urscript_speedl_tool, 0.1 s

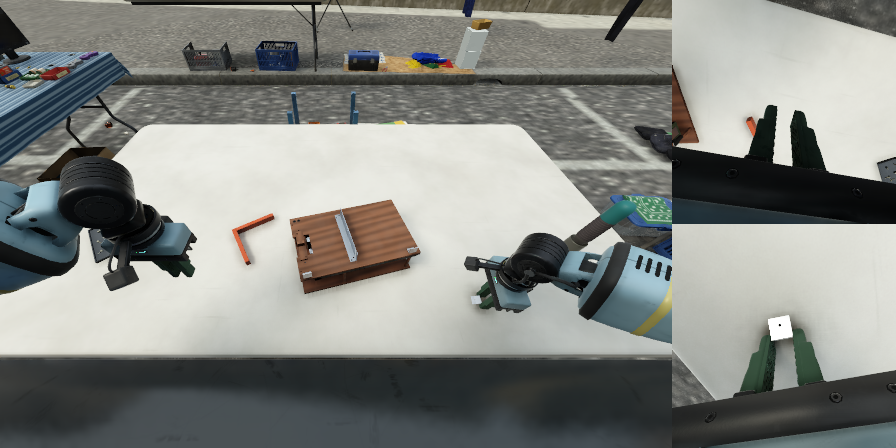R 372 591 225, 1 100 0, 13 0 99, 20. L -301 423 220, 0 100 0, -100 0 0, 16. Base. Camera 606, 0 78 62, 100 0 0

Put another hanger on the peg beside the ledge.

speedl(in_tool([0.000, 0.000, -0.040, 0.00, 0.00, 0.00]), a=5) # right
rq_move(234) # right
speedl(in_tool([-0.009, -0.029, -0.010, 0.09, -0.09, 0.09]), a=5) # left
rq_move(176) # left
set_base([0.000, 0.000, 0.00])
